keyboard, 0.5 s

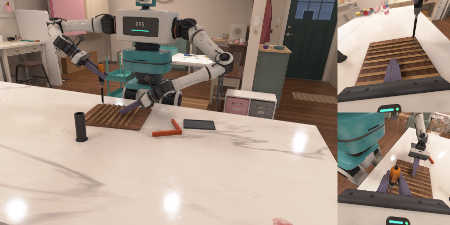R -328 320 1306, 79 62 3, 3 0 -100, 27. L -212 464 1171, -84 53 12, 15 0 99, 0. Base. Camera 495, 1 37 93, 100 -4 0

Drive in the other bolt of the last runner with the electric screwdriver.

R> x27
